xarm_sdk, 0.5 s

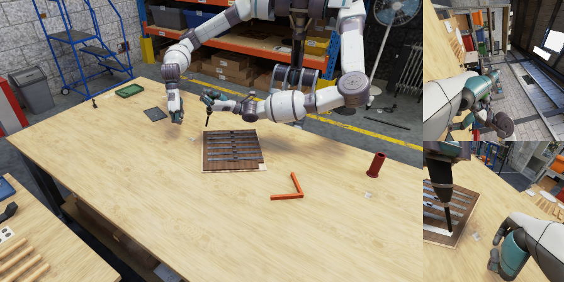R 619 -407 85, -21 8 -98, 94 30 -18, 0, tips 24 43 133, 27 73 135, 9 54 93. L 585 -280 279, -21 -87 44, -96 27 8, 0, tips 85 -117 98, 31 -58 98, 7 -52 91. Base. Camera 1591 313 844, -70 -39 -60, -47 88 -3
right.set_servo_cartesian([619.2, -406.6, 85.0, -169.7, -7.6, 106.3])
right.set_gripper_position(3)
right.move_thumb(23.9, 43.0, 133.0)
right.move_index(27.1, 73.5, 135.5)
right.move_middle(8.8, 54.2, 93.1)
left.set_servo_cartesian([585.2, -280.0, 278.6, 10.1, -63.4, 65.0])
left.set_gripper_position(0)
left.move_thumb(84.7, -116.7, 98.1)
left.move_index(31.3, -58.0, 98.3)
left.move_middle(7.1, -51.7, 90.6)
base.move(0.0, 0.0, 0.0)

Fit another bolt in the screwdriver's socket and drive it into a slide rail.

right.set_servo_cartesian([638.6, -393.9, 66.0, -178.1, -2.1, 118.7])
right.set_gripper_position(0)
right.move_thumb(24.0, 43.1, 133.0)
right.move_middle(8.8, 53.7, 92.5)
left.set_servo_cartesian([570.2, -286.3, 267.0, 0.7, -80.1, 64.0])
left.move_thumb(83.1, -117.4, 98.3)
left.move_index(31.4, -58.0, 95.2)
left.move_middle(7.4, -53.0, 87.2)
